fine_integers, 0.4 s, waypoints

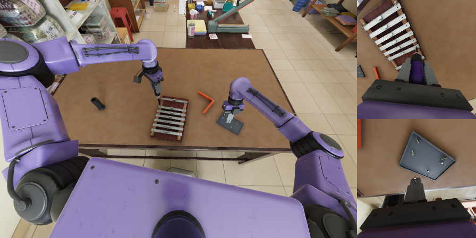R 491 -208 73, -32 -8 -94, 24 -97 0, 2. L 539 215 197, 2 -1 -100, 58 81 1, 31. Base. Camera 114 12 689, 47 9 -88, 19 -98 0
49120,-20765,7259,30343,3745,-5155,164,53852,21472,19719,9514,29759,-4,3095,0,0,0

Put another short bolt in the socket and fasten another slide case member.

49101,-20708,10792,30303,3742,-5336,0,53830,21468,19815,9511,29754,2,2092,-1,0,0
